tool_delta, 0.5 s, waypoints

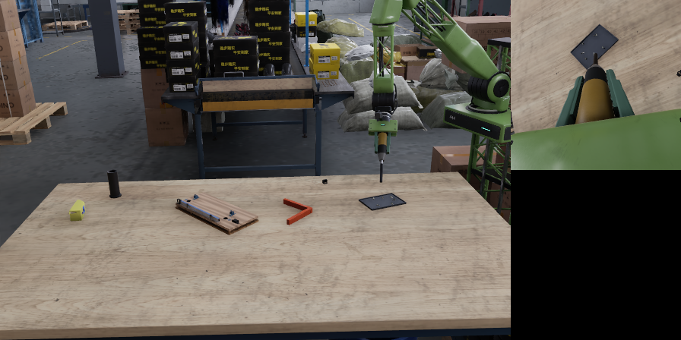R 477 702 1929, -15 70 -69, -98 0 21, 34. Base. Camera 845, -1 37 93, 100 3 0

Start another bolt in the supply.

R479492528501500499490 B499500500
